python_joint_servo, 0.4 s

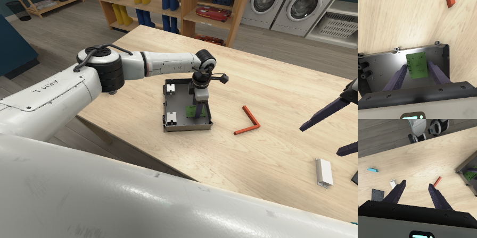R joints 109 70 -96 121 -79 96 -93, 369 -306 257, 0 0 -100, 58 81 0, 78. L joints 77 6 -96 57 -97 77 -20, 545 32 41, 0 0 -100, -95 -30 0, 75. Torso joints 376. Base. Camera 138 17 571, 53 13 -84, 24 -97 0
right.servo_j([1.901, 1.227, -1.680, 2.117, -1.373, 1.683, -1.626])
right.gripper.move(0.078)
left.servo_j([1.348, 0.102, -1.677, 0.996, -1.689, 1.342, -0.345])
left.gripper.move(0.075)
torso.move(0.376)
base.move(0.000, 0.000, 0.000)

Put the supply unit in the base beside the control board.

right.servo_j([1.829, 1.334, -1.721, 2.089, -1.469, 1.627, -1.543])
right.gripper.move(0.117)
left.servo_j([1.441, 0.218, -1.645, 1.198, -1.653, 1.426, -0.332])
